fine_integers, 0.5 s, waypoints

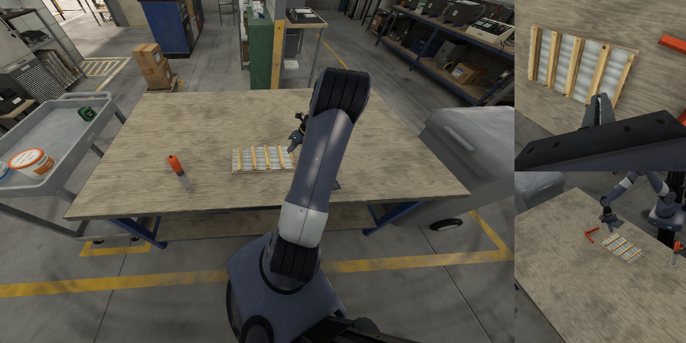R 475 -272 89, 19 30 -93, 24 -94 -25, 6. Base. Camera 8 121 688, 55 -25 -80, -42 -91 0
47462,-27207,8872,-28229,-3034,-3256,617,0,0,0

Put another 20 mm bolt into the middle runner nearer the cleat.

56131,-21861,8296,-28750,-4748,-8125,47,-7,-4,0
